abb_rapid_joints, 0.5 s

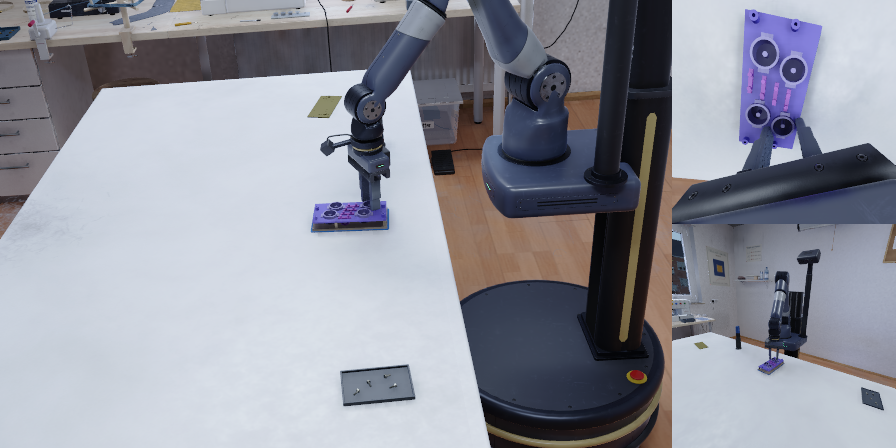R joints -22 39 98 0 42 -2, 442 156 37, 0 0 -100, 41 -91 0, 34. Torso joints 430. Base. Camera 443 1707 900, 4 -86 -51, -100 -1 -8
MoveAbsJ [-22.2,38.8,98.5,-0.2,42.4,-1.8], vmax, fine, tool0;
g_MoveTo 34.3;
Set_torso [430.0];
Set_base [0.0,0.0,0.0];

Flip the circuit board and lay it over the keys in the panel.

MoveAbsJ [-22.3,36.7,98.1,-0.1,44.8,-1.8], vmax, fine, tool0;
Set_base [0.1,-0.2,0.0];
